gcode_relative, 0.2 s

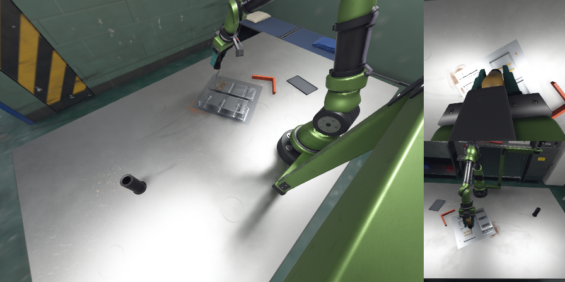R 525 -10 160, 40 3 -91, 12 -99 2, 37. Camera 31 455 531, 39 -35 -85, -66 -75 0

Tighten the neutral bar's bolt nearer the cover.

G91 G1 X-0.7 Y-0.7 Z0.0 A0.0 B0.0 C0.0 S27.5
